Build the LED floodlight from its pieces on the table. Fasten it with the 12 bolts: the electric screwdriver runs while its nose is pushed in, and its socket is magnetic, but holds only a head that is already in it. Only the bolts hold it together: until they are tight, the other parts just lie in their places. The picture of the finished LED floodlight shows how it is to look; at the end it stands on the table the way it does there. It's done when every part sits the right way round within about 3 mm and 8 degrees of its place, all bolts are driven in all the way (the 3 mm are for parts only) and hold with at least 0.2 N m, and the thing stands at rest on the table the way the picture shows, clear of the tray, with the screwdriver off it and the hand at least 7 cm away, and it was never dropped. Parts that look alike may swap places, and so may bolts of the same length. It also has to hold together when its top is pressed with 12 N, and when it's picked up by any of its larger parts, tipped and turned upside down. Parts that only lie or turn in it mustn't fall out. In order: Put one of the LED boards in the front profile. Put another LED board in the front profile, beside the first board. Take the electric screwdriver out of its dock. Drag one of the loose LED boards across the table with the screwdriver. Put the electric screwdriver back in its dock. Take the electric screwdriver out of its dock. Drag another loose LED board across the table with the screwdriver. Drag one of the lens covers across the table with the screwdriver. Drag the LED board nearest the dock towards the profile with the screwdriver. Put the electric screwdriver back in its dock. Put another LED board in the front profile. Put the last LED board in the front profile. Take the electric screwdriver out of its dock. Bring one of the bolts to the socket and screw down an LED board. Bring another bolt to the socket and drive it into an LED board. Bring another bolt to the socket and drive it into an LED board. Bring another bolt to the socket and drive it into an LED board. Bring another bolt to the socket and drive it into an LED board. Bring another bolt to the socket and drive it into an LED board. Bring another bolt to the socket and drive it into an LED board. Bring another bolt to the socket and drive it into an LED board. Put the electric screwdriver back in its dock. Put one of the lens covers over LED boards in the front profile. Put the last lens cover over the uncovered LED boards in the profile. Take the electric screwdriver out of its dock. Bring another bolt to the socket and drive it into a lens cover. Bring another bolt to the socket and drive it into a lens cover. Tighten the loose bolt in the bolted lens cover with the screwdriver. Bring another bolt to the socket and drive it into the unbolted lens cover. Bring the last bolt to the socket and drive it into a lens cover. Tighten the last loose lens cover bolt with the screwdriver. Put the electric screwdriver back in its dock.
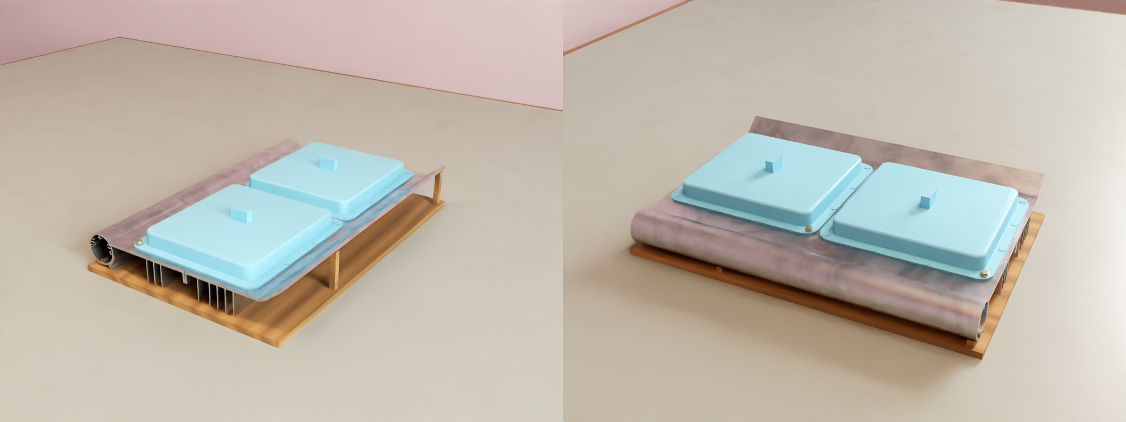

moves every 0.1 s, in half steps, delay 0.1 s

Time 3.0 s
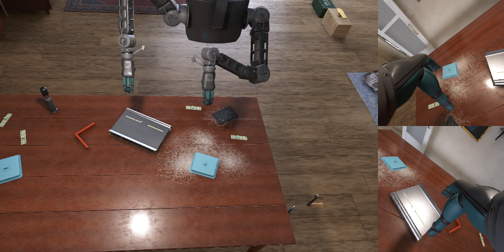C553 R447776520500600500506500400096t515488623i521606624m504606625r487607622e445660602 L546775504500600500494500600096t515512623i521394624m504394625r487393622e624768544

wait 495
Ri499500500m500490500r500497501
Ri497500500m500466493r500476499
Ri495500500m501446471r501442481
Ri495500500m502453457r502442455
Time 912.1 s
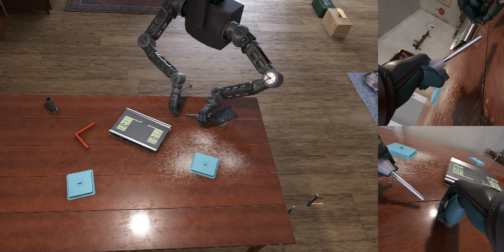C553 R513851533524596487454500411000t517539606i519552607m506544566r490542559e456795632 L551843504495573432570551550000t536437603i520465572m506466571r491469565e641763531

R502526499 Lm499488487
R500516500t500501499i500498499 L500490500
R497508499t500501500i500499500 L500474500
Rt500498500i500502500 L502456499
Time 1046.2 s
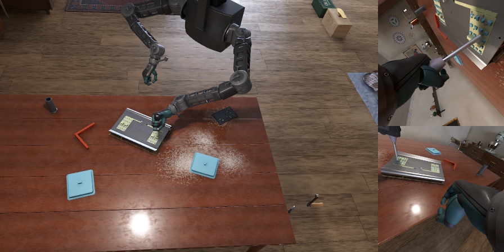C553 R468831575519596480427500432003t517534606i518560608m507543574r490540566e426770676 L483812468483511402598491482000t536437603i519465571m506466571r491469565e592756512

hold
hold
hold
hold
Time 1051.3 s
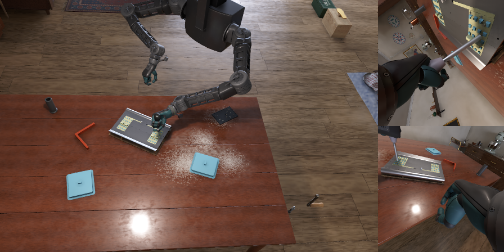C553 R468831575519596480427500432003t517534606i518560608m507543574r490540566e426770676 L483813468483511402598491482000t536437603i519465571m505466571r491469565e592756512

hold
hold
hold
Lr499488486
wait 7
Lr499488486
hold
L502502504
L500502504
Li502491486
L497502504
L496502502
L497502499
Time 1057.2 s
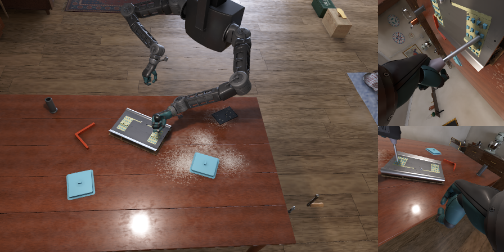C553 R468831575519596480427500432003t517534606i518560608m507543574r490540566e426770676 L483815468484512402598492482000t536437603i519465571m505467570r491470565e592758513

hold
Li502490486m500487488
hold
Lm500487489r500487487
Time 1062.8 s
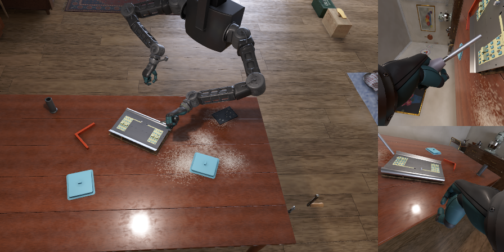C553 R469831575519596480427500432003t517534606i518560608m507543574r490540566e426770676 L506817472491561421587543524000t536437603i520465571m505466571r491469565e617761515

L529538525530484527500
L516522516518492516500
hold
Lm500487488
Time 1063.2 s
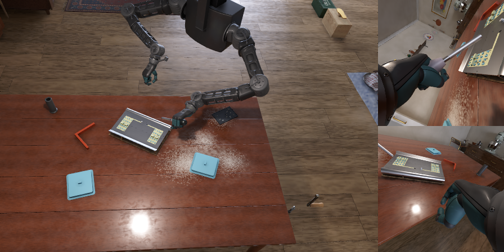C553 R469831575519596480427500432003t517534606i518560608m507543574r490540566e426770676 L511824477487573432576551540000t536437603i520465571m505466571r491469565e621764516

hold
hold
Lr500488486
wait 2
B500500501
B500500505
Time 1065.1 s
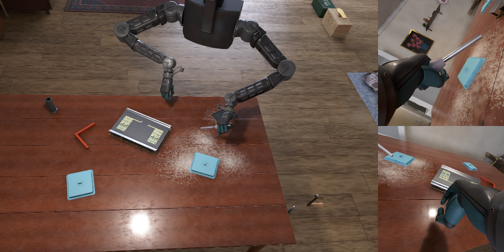C553 R504831544526596490462500408003t517534606i518560608m507543574r490540566e422770622 L583824473516572433553551568000t536437603i520465571m505466571r491470565e663764550

B500500582
B500500582
B500500580
Lr499488486 B500500578
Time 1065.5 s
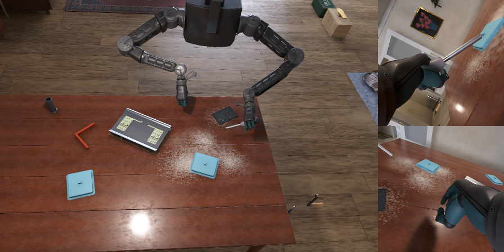C553 R529831534527596496486500401003t517534606i518560608m507543574r490540566e431770589 L623824484532572439535551579000t536437603i520465571m505466571r491470565e682764579

B500500574
B500500569
B500500564
B500500558
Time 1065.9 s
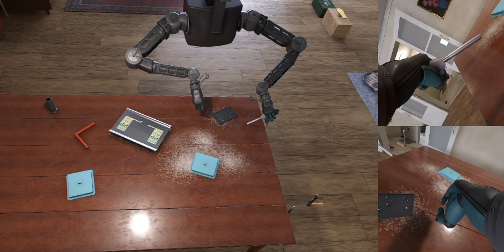C553 R553831530528596502507500400003t517534606i518560608m507543574r490540566e445770562 L655824502544572447517551584000t536437603i520465571m505466571r491470565e693764609

B500500550
B500500542
B500500534
B500500526
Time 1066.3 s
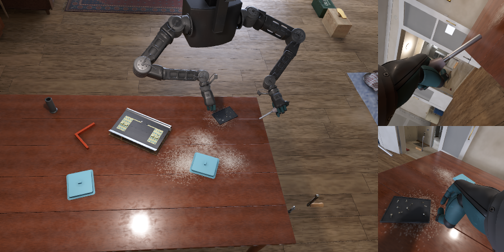C553 R570831531527596506523500403003t517534606i518560608m507543574r490540566e461770544 L675824519552572455504551586000t536437603i520465571m505466571r491470565e696764633

B500500516
B500500507
hold
hold
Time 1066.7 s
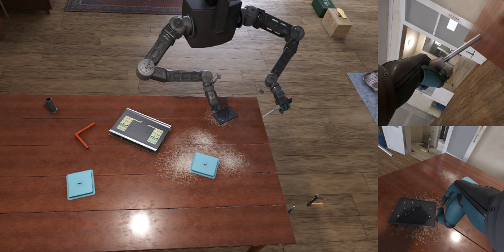C553 R573831531527596507526500403003t517534606i518560608m507543574r490540566e464770541 L679824523553572456501551586000t536437603i520465571m505466571r491470565e696764637

hold
hold
Lr500487487
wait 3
Lm500487488
L500500500500500500500r499488487
hold
hold
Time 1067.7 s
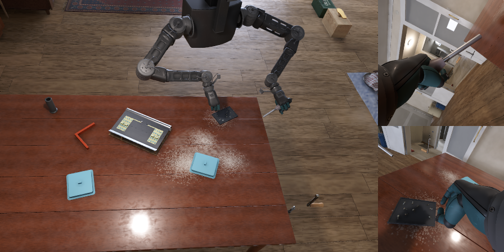C553 R573831531527596507526500403003t517534606i518560608m507543574r490540566e464770541 L679824523554572456501551586000t536437603i520465571m506466571r492469565e696764637

Lr498488487
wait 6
Lr499488486
hold
hold
Li501491485
hold
hold
hold
hold
R500486500
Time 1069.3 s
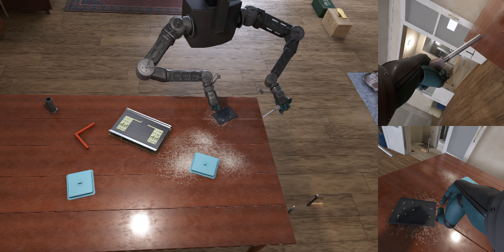C553 R573831531527596507526500403003t517534606i518560608m507543574r490540566e464770541 L679824523554572456501551586000t536437603i519465571m506466571r491469565e696764637

R500470500
R500496496
R500540496
R496574497500502500500
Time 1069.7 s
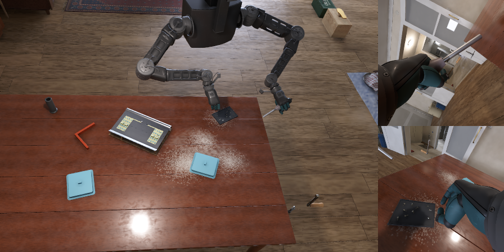C553 R573832530527596507526500403003t517534606i518560608m507543574r490540566e463771541 L679824522554572456501551586000t536437603i519465571m506466571r491469565e696764637

R493590499e505530509
R491580500 Li502491486
R494558501
R498532501
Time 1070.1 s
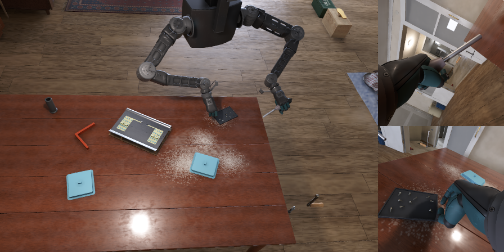C553 R571848530527596507525500403003t517534606i518560608m507543574r490540566e464777543 L679824523554572456501551586000t536437603i520465571m506466571r491469565e696764637

R500512500
hold
hold
hold
hold
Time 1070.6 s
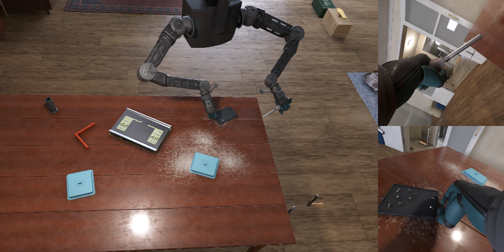C553 R571850530527596507525500403003t517534606i518560608m507543574r490540566e465777543 L679824523554572456501551586000t536437603i520465571m506467571r491470565e696764637

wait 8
Lr500488485
hold
hold
hold
hold
Lr499488486
hold
hold
hold
Li501490486r498488486
hold
hold
hold
hold
Lr499487487
hold
hold
hold
hold
hold
hold
Li502490486
hold
hold
hold
hold
hold
hold
R514504504500504500500
R527512508500510500500
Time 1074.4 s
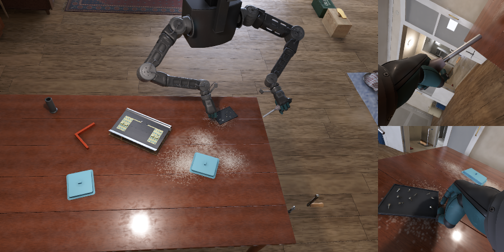C553 R571850530527596507524500403003t517534606i518560608m507543574r490540566e466778543 L679824523554572456501551586000t536437603i520465571m506466571r491470565e696764637

R530516509500512500500
R520518507500510500500
R509518504
R503520501
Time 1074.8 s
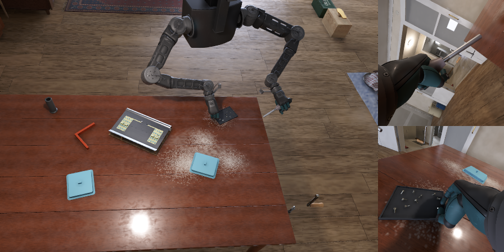C553 R576853532527596505517500401003t517534606i518560608m507543574r490540566e472783543 L679824523554572456501551586000t536437603i520465571m506466571r491470565e696764637

R501514502
R501506502
hold
hold
hold
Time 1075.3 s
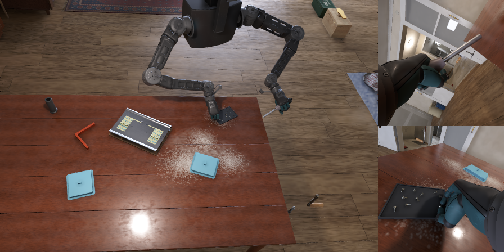C553 R577855532527596505517500402002t517534606i518560607m507543574r490540566e472784543 L679824522554572456501551586000t536437603i520465571m506466571r491470565e696764637

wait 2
Rt500505500i500496500
hold
Ri500495500
Ri501496500
Rt500497500i500499500
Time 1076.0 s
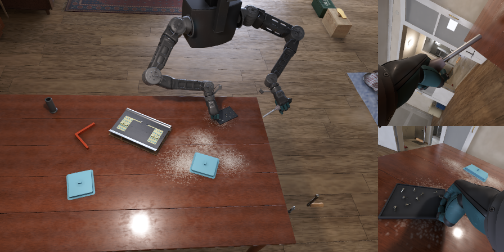C553 R577855532527596505517500401000t518539606i519556608m507543574r490540566e472784543 L679824523554572456501551586000t536437603i520465571m506466571r491470565e696764637

Rt500499499i500499499m500500498r500500498
Rt500500499m500500497r500500497
Rt500503499i500498499m500500497 L500498500
R500500500i500498500m500500497r500500497
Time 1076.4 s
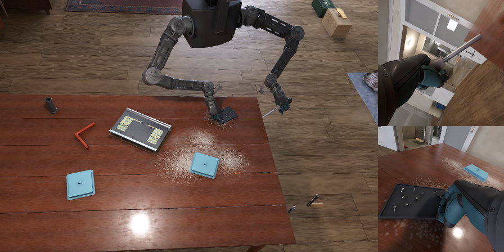C553 R577855532527596505517500401000t518538605i519555607m507543571r490540563e472784543 L679824523554572456501551586000t536437603i520465571m506466571r491470565e696764637

R500494500t500502500m500500497r500500497
R500488500m500500497e502490495
R500482500t500503499m500500497r500501498
R500478500i500498499m500501498
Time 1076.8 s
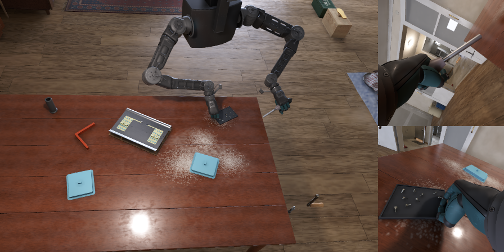C553 R577854532527596505517500401000t518538606i519554608m507543568r490540560e472783542 L679824523554572456501551586000t536437603i520465571m506466571r491470565e696764637

R500480500r500501499
R500486500
hold
R499498498
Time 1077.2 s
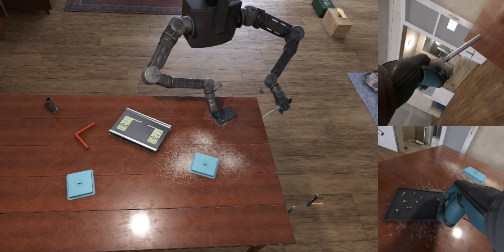C553 R577850533527596505517500401000t518538606i519554608m507544567r490541559e471782542 L679824523554572456501551586000t536437603i520465571m506466571r491470565e696764637

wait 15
Lr499487487
hold
hold
hold
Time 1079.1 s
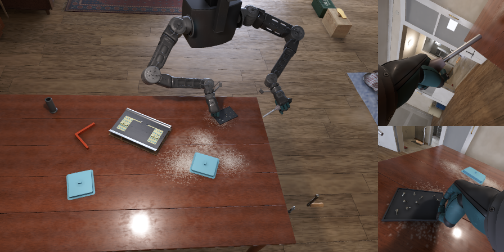C553 R576850532527596505517500401000t518538606i519554608m507544567r490542559e471781542 L679824523554572456501551586000t536437603i520465571m506466571r491470565e696764637

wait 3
Rt501503499
hold
hold
R502498499
R511490492498498501500t500503498
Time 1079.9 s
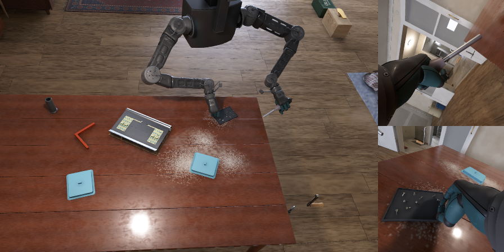C553 R576850532527596505517500401000t518538606i519554608m507544567r490542559e471781542 L679824523554572456501551586000t536437603i520465571m506466571r491470565e696764637

R526480481499496503500
R554480462499490503500
R578486446497484504500e565490469
R593494441497482504500
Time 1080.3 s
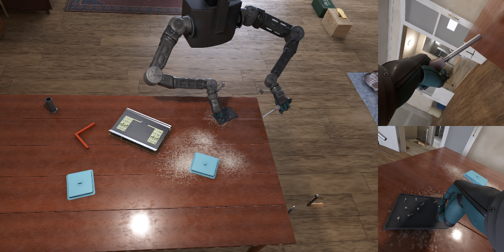C553 R582847528526597505521500402000t518538606i519555608m507544567r490542559e476781539 L679824523554572456501551586000t536437603i520465571m506466571r491470565e696764637

R598496442499484503500 Lm499487487
R598500447501484502500
R600500446502484499500e588492486
R599506448502484495500
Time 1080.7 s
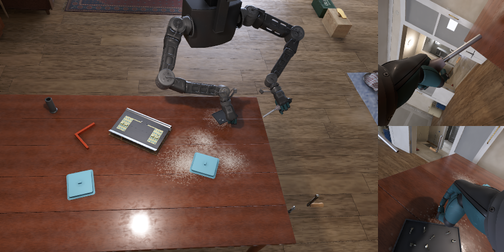C553 R605847515522597509535500406000t518538606i519555608m507544567r490542559e499779533 L679824523554572456501551586000t536437603i520465571m505467571r491469565e696764637

R596514455502484495500 Lm500487488
R574530469500488496500
R549538481500494496500
R520540491
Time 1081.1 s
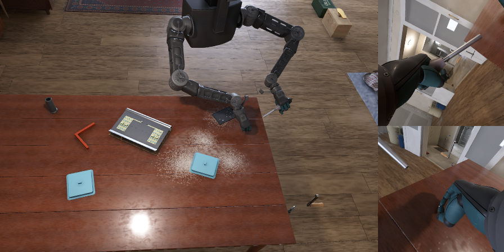C553 R624851506524596512544500410000t518538606i519555608m507544567r490542559e514781535 L679824522554572456501551586000t536437603i520465571m505466571r491469565e696764637

R504530498499498498500t500502499e510508506
R497516499t500501500i500499500
R499504498t500499500i500501500
Rt500497500i500504500
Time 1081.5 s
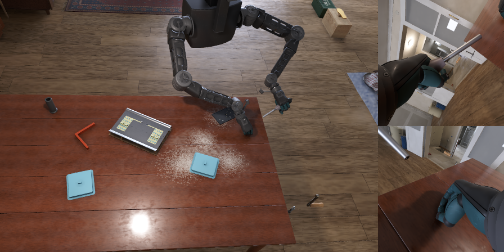C553 R625856506525596512545500411000t518538606i519554608m507544567r490542559e516782536 L679824523554572456501551586000t536437603i520465571m505466571r491469565e696764637

Rt500496501
Rt500496500i499503500
hold
hold
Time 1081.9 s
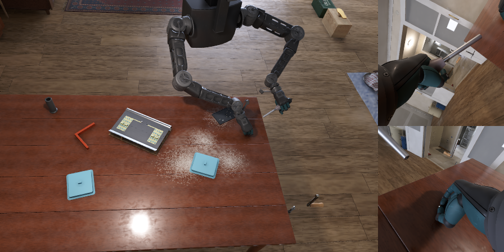C553 R625856506525596512545500411001t518535606i519558608m507544567r490542559e516782536 L679824522554572456501551586000t536437603i520465571m505466571r491469565e696764637

L499500498
L491514496m500487488r498488487
Rt500501500 L479534491501500502500
R495500498498500505500 L465556485
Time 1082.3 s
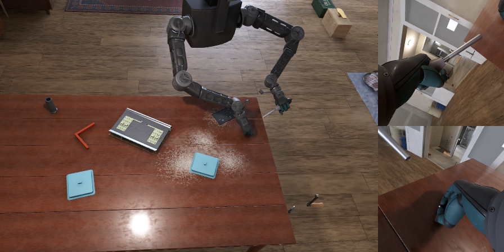C553 R625856506525596512545500411003t518533606i518559608m507544567r490542559e515782536 L678827522554572456501551586000t536437603i520465571m505466571r491470565e695766635

R492500498495500512500 L456568481i501491485
R486500496490500519500 L453568480e472540452
R484498495487500525500 L457558480
R486498496486500528500 L467542486
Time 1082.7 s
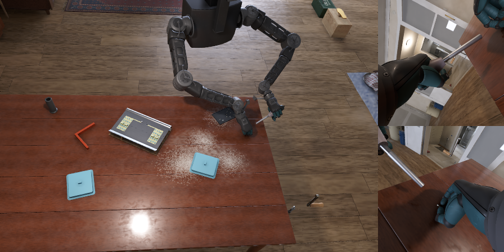C553 R622856505515599507545500411002t518535606i518559607m507544567r490542559e518781535 L669841518553572456501551586000t536437603i519465571m505467571r491470565e689775625

R492498498488500525500t499504500i500496500m499499508r500499507 L477530492r499488487
R497500499492500515500 L485520492
Ri501495500 L487516493
Rt500502500i500495500 L490512494
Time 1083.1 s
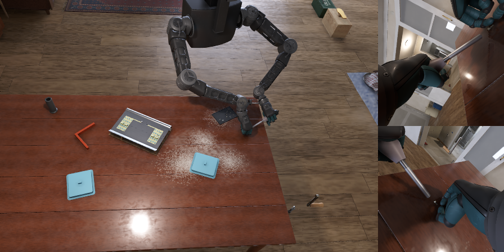C553 R620856504500600500545500411000t517538606i519556608m506543574r490540565e522779535 L664847516553572456501551586000t536437603i519465571m505467571r491470565e686779622

R500502500i500496500 L494508497
R501504502t500503500i500497500 L497504499
Rt500504500
Rt500504500 Lm501487488r500488487
